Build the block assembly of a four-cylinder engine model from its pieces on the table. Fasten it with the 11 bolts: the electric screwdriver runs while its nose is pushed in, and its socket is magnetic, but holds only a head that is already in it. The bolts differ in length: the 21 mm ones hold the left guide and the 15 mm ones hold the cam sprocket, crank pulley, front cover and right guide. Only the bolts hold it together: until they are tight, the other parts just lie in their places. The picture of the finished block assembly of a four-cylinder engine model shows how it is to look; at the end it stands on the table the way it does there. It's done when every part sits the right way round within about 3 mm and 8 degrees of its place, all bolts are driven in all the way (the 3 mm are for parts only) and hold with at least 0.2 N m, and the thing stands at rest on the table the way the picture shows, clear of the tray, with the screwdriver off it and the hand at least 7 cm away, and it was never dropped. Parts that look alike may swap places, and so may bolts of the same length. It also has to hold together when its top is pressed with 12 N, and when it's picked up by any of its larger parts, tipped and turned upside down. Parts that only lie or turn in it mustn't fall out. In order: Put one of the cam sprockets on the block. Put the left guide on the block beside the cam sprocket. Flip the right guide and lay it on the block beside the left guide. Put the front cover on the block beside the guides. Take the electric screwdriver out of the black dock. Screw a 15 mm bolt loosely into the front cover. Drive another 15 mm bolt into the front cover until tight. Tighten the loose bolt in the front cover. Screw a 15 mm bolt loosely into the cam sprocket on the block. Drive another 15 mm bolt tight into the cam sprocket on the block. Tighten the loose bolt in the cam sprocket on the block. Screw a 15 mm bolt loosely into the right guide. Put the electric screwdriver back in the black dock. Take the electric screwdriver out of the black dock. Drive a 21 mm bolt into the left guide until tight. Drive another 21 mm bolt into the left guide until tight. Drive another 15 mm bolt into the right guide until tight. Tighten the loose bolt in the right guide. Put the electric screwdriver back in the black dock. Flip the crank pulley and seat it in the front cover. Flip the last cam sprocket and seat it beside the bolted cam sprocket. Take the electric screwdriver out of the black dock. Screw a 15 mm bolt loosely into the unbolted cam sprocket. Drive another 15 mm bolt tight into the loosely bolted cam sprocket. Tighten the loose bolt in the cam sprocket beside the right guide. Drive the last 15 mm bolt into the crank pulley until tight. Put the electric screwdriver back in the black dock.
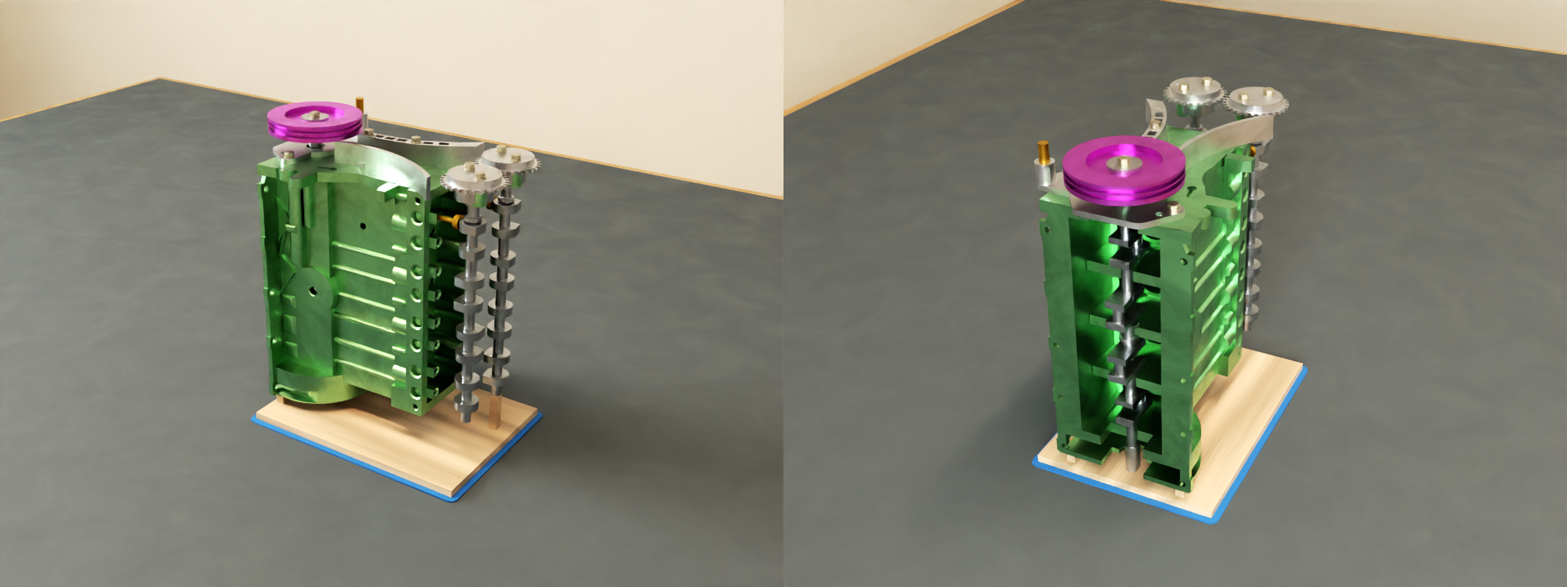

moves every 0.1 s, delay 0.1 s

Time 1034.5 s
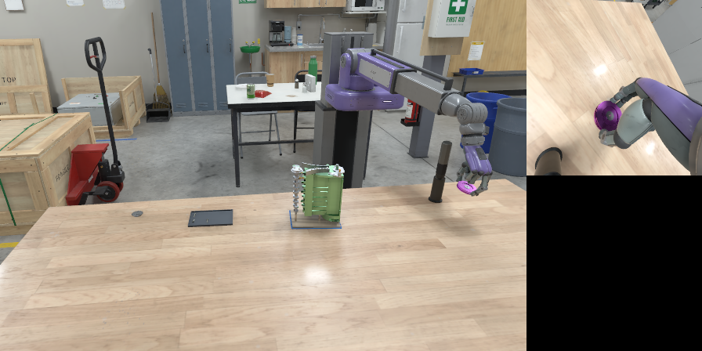C525 R659634520481595525536530412053t515513622i524581623m507581623r492529564l483531556e650575555

R452484499507498493500
R452485499505499492500
R453486500504499492500
R453486501503499493500
R453486501501499493500t502522496
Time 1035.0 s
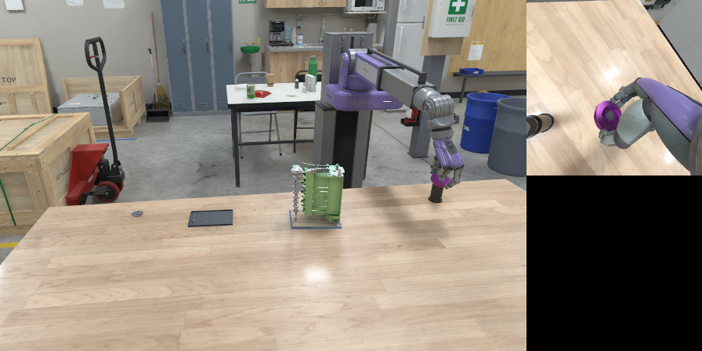C525 R639628520491594532542533416053t515513622i524581623m507581623r492529564l483531556e629571551

R453486501500499494500m499488498
R453486500499500494500
R452486499499500494500
R451486499498500495500
R452486500498499496500
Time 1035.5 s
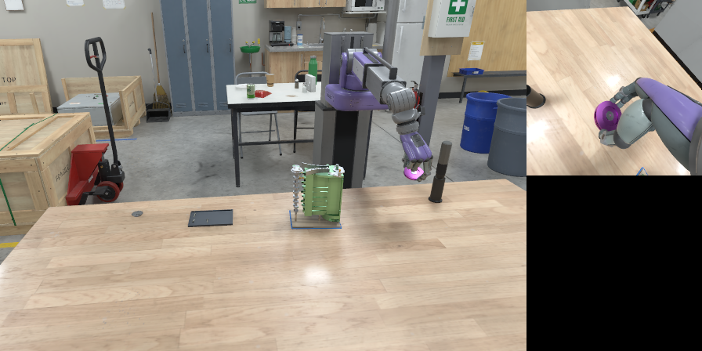C525 R613621519501595531547526416053t516512622i524581623m506580623r492529564l483531556e599566551

R453485501497499497500
R454485500496499497500
R455485500495499498500
R455485500495499498500
R455484501494498499500
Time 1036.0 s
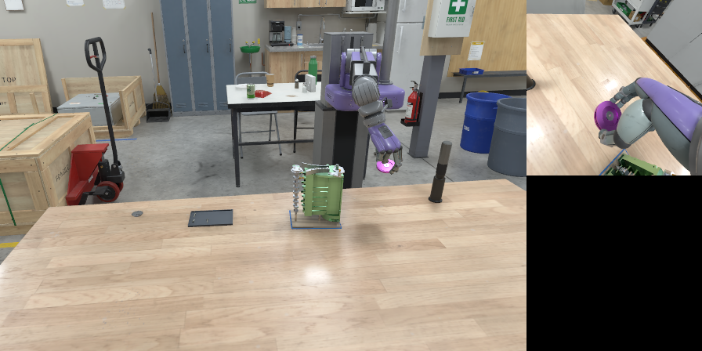C525 R591614519505597524549518415053t516512622i524581623m506580623r492529564l483531556e577561553

R456483502494498500500
R457483502493498501500
R457483502492497501500t501523495
R457482501491497502500
R461482501491497503500
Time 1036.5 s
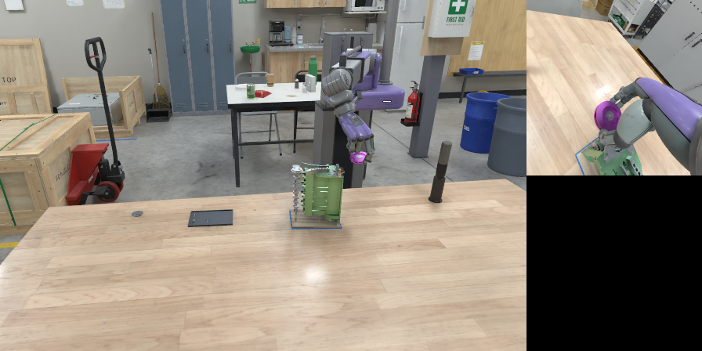C525 R569607519504599511553508416053t516512622i524581623m506580623r492529564l483531556e558555558

R465483500491496504500
R476492500493497503500
R486502500496498502500
R494507500
hold
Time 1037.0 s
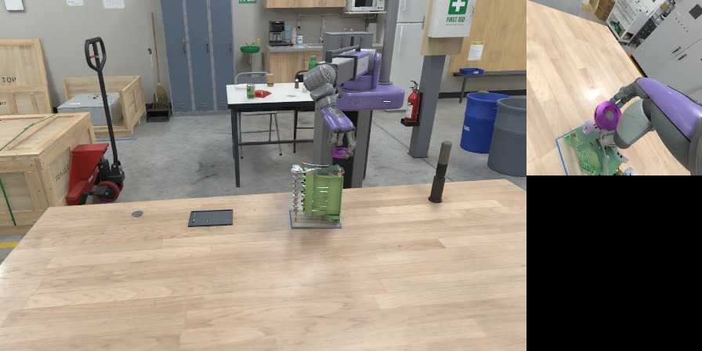C525 R558604518499600502557502418053t515513622i524581623m506580623r492529564l483531556e549554561

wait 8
Ri498487499
Rt501522495
hold
Rm501488497
hold
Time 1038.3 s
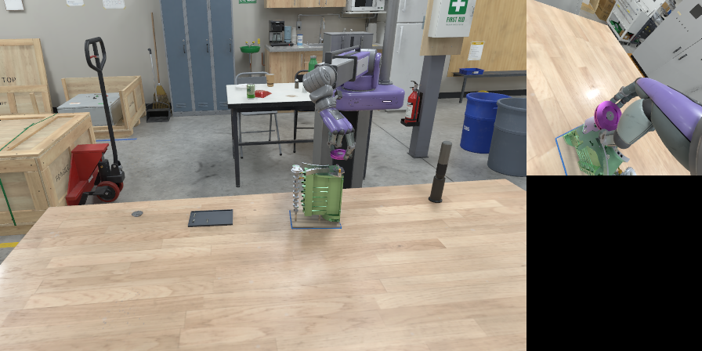C525 R558605518499600502556502417053t515513622i523581623m506580623r492529564l483531556e549555561

Rt500522495
hold
Rm500488498
hold
Rt502522496
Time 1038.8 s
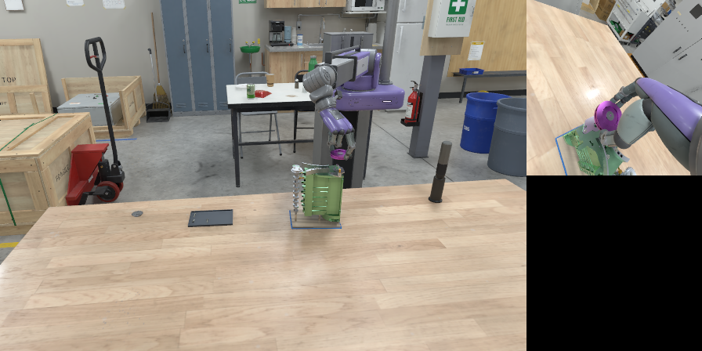C525 R558605518499600502556502417053t514513622i523581623m507581623r492529564l483531556e549555561

hold
hold
hold
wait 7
R498503503t502521496i499488499m500489498
R496512505499501500500t502520496
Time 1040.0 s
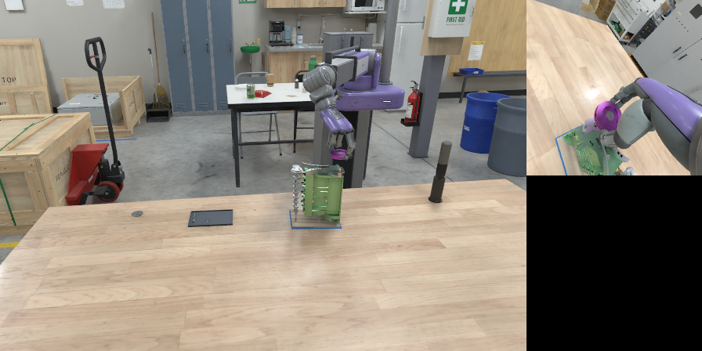C525 R557605518499600502556502417053t515512622i523581623m507581623r492529564l483531556e549555561

R495517506i499489500
R497516504t501519497
R499510502i499489499m500490498
R500504501t501518497
hold
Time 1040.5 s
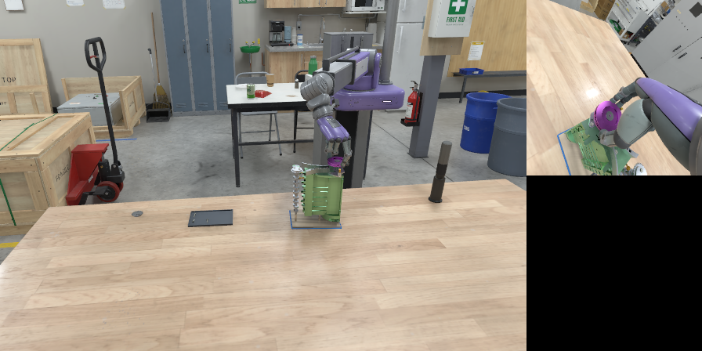C525 R556612519499600501556501417053t515512622i524581623m507580623r492529564l483531556e548561563

hold
hold
hold
Ri499490500
hold
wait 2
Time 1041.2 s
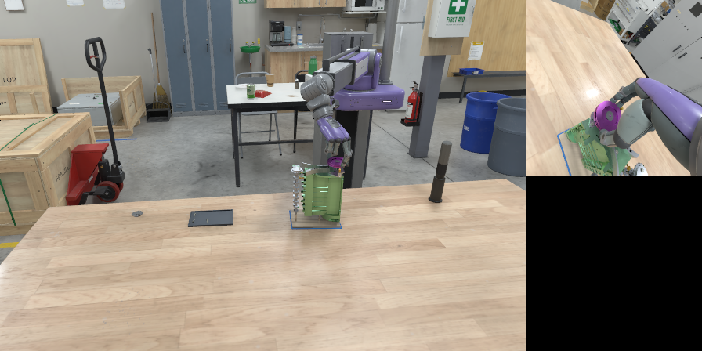C525 R556612519499600501556501417053t515512622i524581623m507580623r492529564l483531556e548561563

Rt502518497m499491498
hold
hold
Rt501518497
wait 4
Rt500518497
hold
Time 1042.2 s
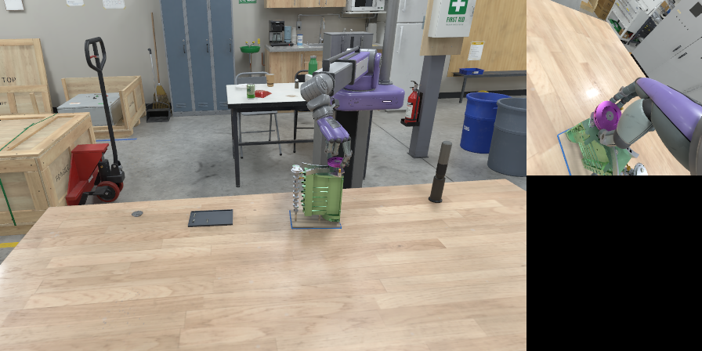C525 R556612519499600501556501417053t516512622i524581623m506580623r492529564l483531556e548561563

hold
Ri498490499
Rm501491498
R500499500
hold
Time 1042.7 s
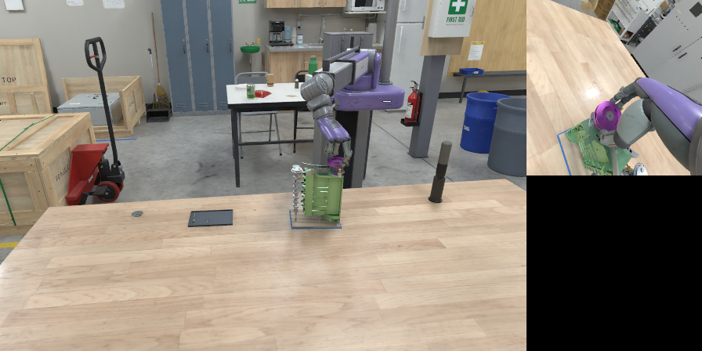C525 R556612519499600501556501417053t515512622i523581623m506580623r492529564l483531556e548561563

hold
R501499501
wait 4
R500499501
hold
R500500501
hold
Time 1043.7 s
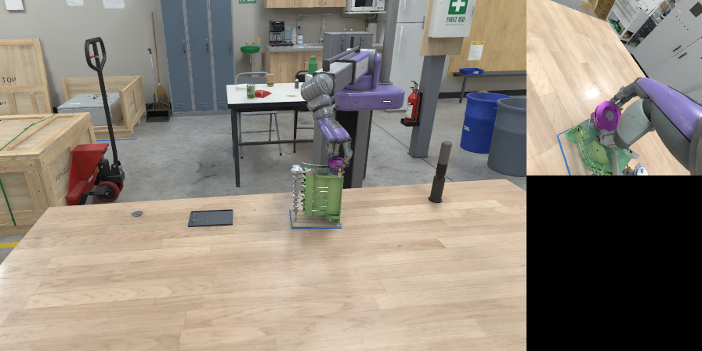C525 R556612519499600501556501417053t515512622i523581623m507580623r492529564l483531556e548561563

hold
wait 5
Ri500490500
R500499501
hold
hold
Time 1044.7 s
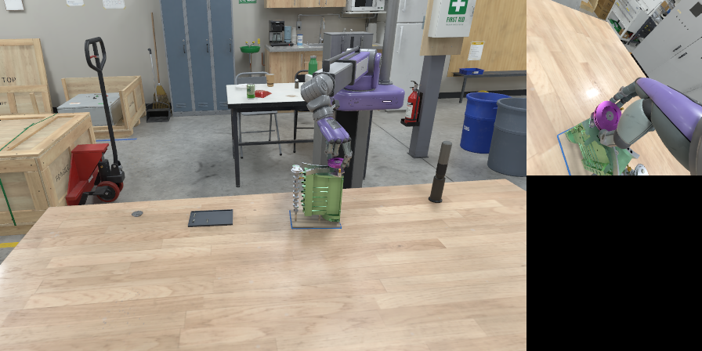C525 R556612519499600501556501417053t515512622i524581623m507580623r492529564l483531556e548561563

hold
Ri498490499
Rm499491499
hold
hold
Rm500491498
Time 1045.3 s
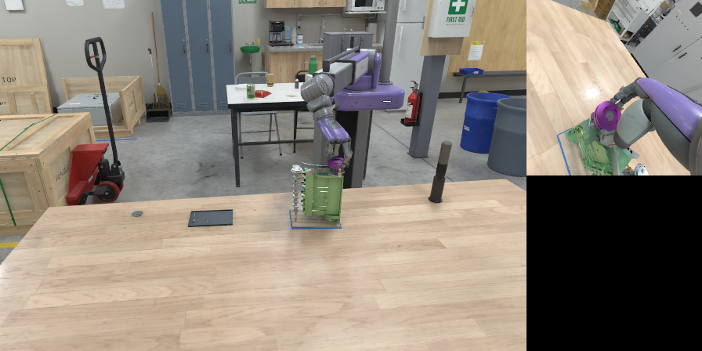C525 R556612519499600501556501417053t515512622i524581623m506580624r492529564l483531556e548561563

R500500501
hold
hold
R500499500
hold
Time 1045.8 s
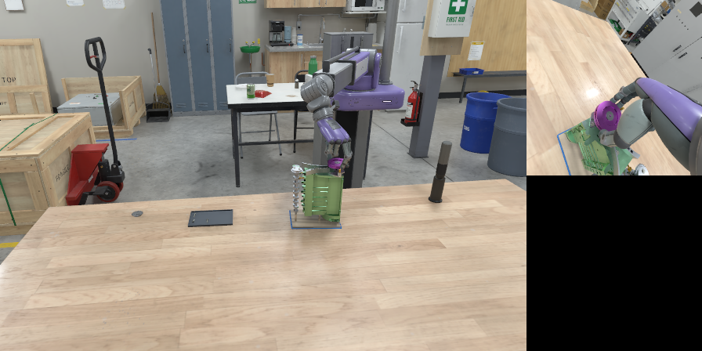C525 R556613519499600501556501417053t515512622i524581623m506580623r492529564l483531556e548562563

hold
hold
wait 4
R500499502
hold
hold
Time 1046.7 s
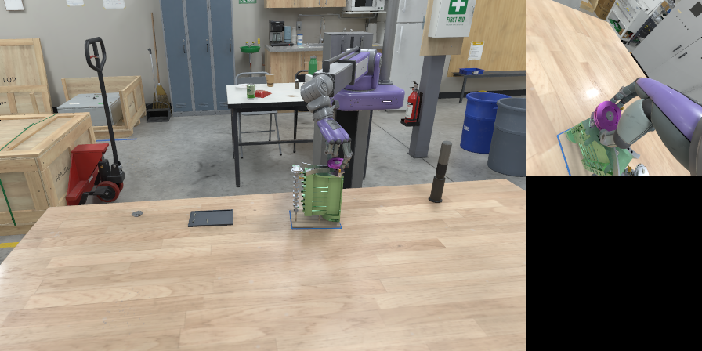C525 R556613519499600501556501417053t515512622i524581623m506580623r492529564l483531556e548562563

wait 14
Rt500518497
R500500501
hold
Rt501518497
hold
hold
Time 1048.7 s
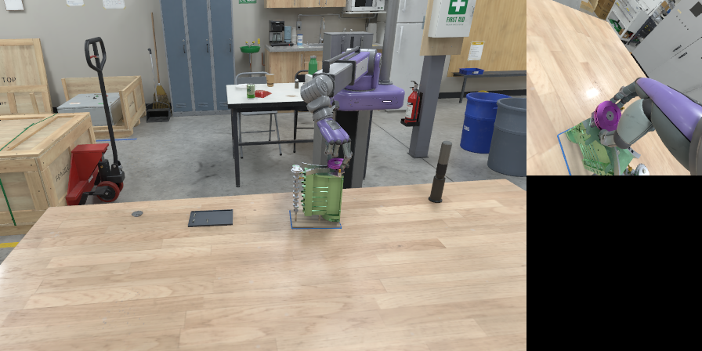C525 R556613519499600501556501417053t515512622i524581623m506580623r492529564l483531556e548562563

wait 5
R500500501
hold
hold
hold
R500500501
hold
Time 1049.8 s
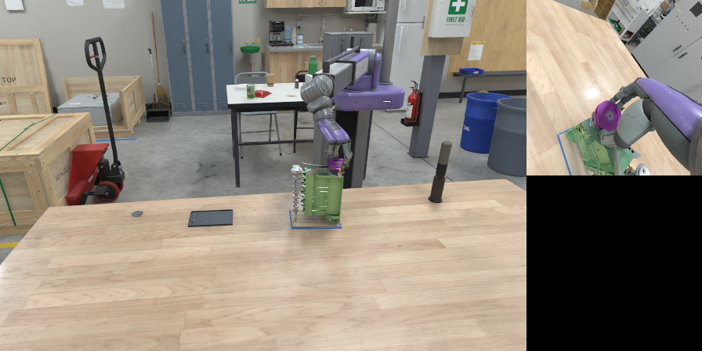C525 R556613519499600501556501417053t515512622i524581623m506580623r492529564l483531556e548562563

R500500500
hold
R500500501
R500500501
R500500501
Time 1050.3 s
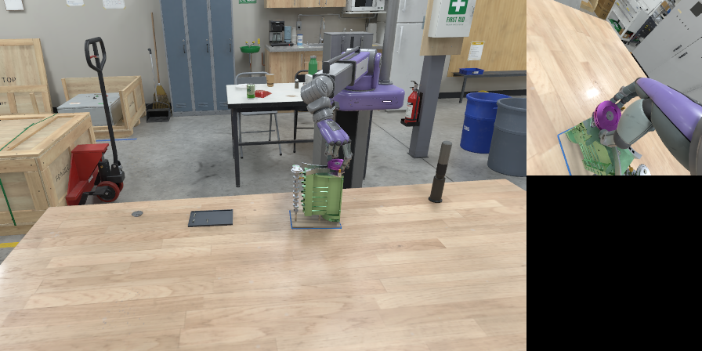C525 R556614519499600501556501417053t515512622i524581623m506580623r492529564l483531556e548563563

R500500501
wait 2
R500500501
hold
R500501501
R500499501
hold
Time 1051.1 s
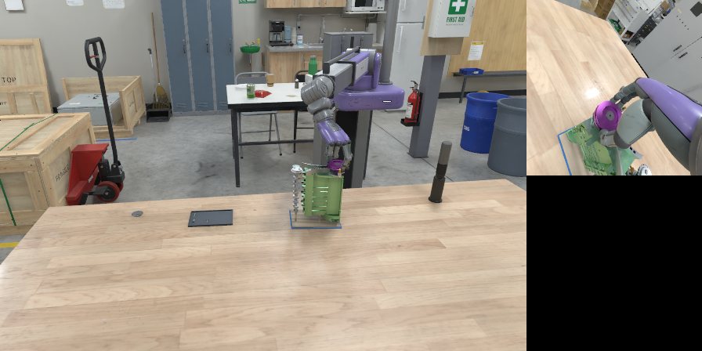C525 R556614519499600501556501417053t515512622i524581623m506580623r492529564l483531556e548563563

hold
hold
hold
hold
hold
hold
hold
hold
R499500501
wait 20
R500499501500499500500
R500499501500495500500
R500499501500490500500
R499499501500488500500
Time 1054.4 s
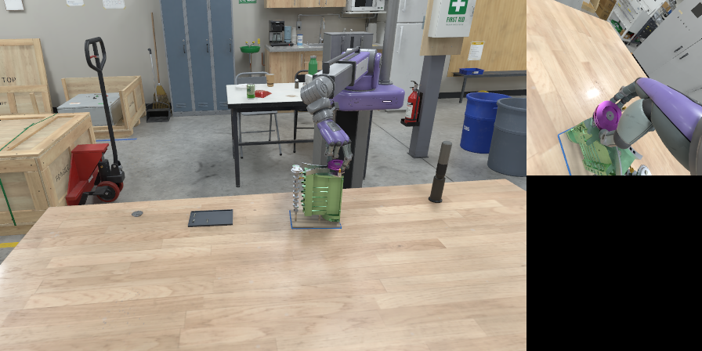C525 R556614519499600501559502419053t515513622i524581623m506580623r492529564l483531556e547563561

R499499501500488500500
R499499501500492500500
Rt501517497
hold
hold
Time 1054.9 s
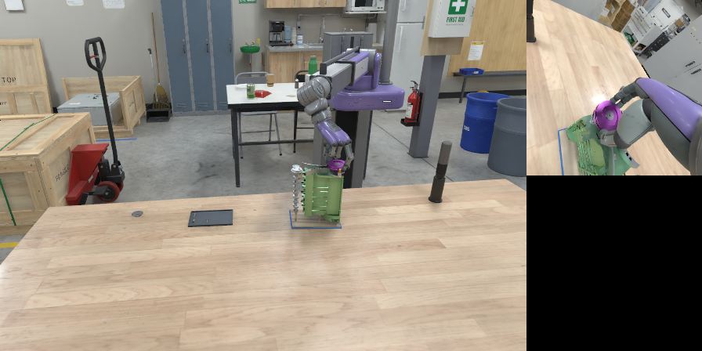C525 R556614519499600501570502428053t515513622i524581623m506580623r492529564l483531556e545563559

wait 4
Rt500510499i499493500m501495499r500500499
Rt500502500i500499500m500499500r500500499
Rt500499500i500501500m500501500r499500500
Rr499500500
Rt500499500i500501500r500500499
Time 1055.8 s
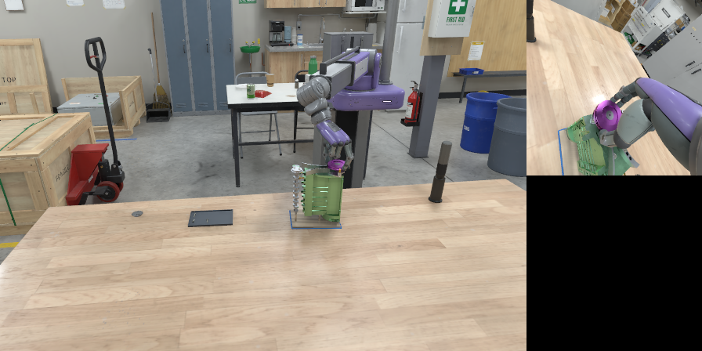C525 R556614519499600501570502428056t515512622i524583623m506582623r492528564l483531556e545563559

Rt500499500m500501500r501500500
Rt500496500i500503500m500504500
Ri499504500
Rt500498500i500503500
Ri500501500r499500504l500500506
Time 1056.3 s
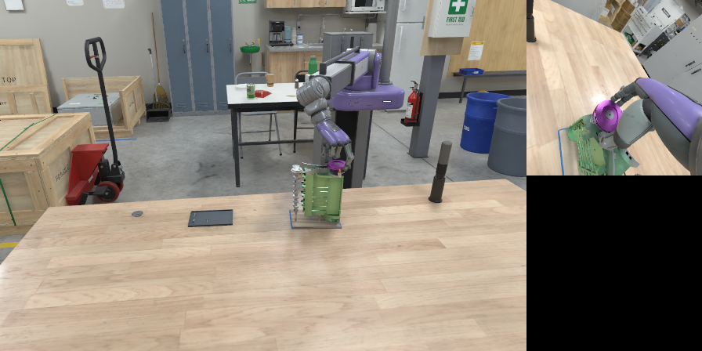C525 R556614519499600501570502428064t515508622i523588623m506586623r493529564l483531556e545563559

Rt500501500i500499500r499501509l499500505
Rl499501509
Ri500499500l500500504
Rr499502505l500501507
Rr500501503l500501502
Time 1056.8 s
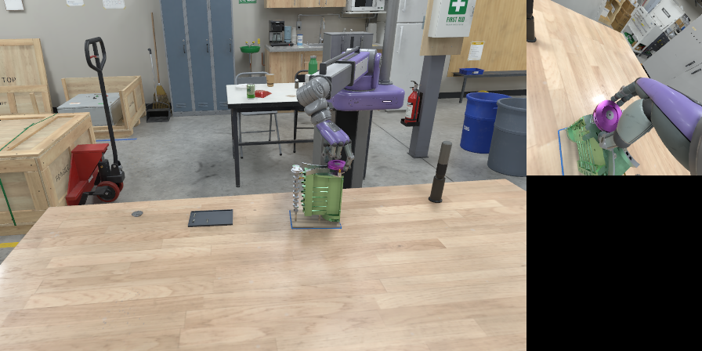C525 R556614519499600501570502428062t515509622i524586623m506586623r492530574l482531566e545563559

Rr500501503l500501502
Rr500501502l500501502
Rl500500504
R501496501l500500503
R501492501
R501486501
R500483501
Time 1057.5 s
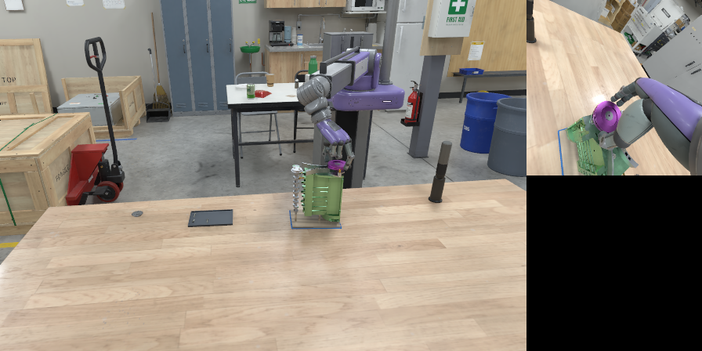C525 R556613519499600501570502428062t515509622i524586623m506586623r491532578l482532570e545562559

R500481501
R500480501
R500484501
hold
R500497500
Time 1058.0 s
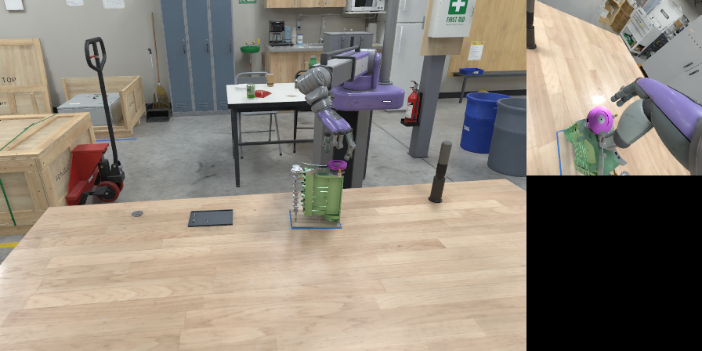C525 R556604519499600501570502428062t515509622i524586623m506586623r491532578l482532570e545555559

hold
hold
hold
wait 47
B501497500
B504489500
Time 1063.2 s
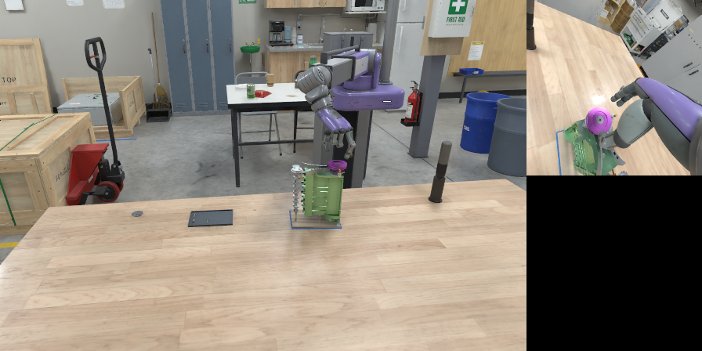C525 R556604519499600501570502428062t515509622i524586623m506586623r491532578l482532570e545554559

B507480500
B510471500
R499500501 B514462500
B517454501
B519448501
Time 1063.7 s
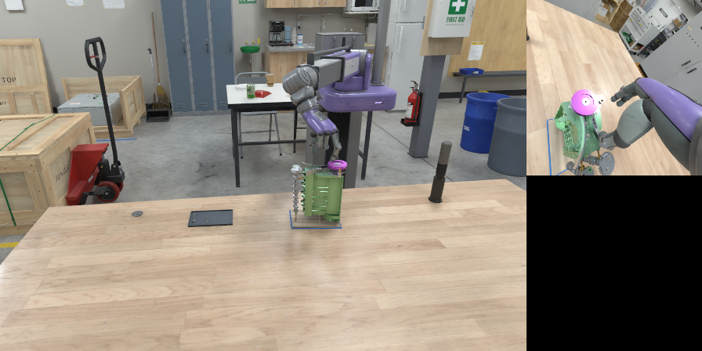C525 R540604511499600501570502428062t515509622i524586623m506586623r491532578l482532570e528554550

B520443500
B521439500
B522438500
B523437500
B522438500
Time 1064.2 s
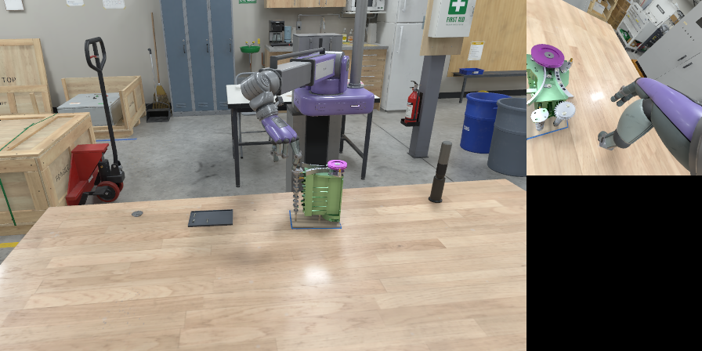C525 R508604495499600501570502428062t515509622i524586623m506586623r491532578l482532570e497554535

B521441501
B520445501
B518450500
B515457500
B512465500
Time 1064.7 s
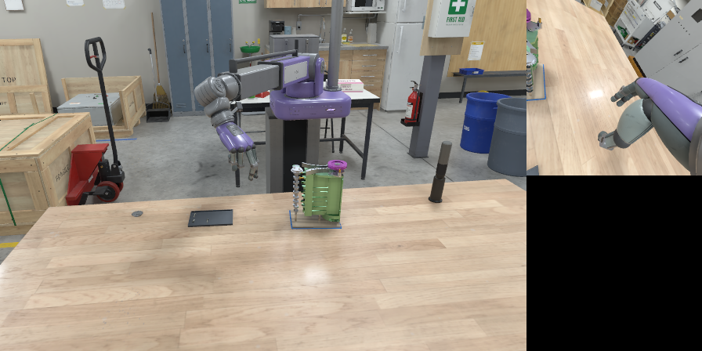C525 R480605481499600501570502428062t515509622i524586623m506586623r491532578l482532570e470554521

B509474500
B506483500
hold
hold
hold
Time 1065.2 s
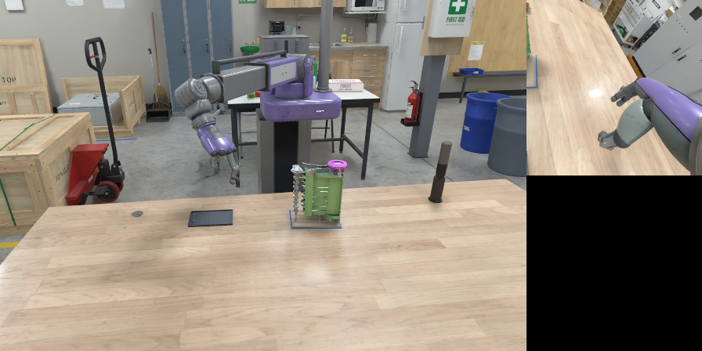C525 R473604478499600501570502428062t515509622i524586623m506586623r491532578l482532570e462554518

hold
hold
hold
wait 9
Rt500499500i499502500m500498499
Rt500494500i497507499m499484496
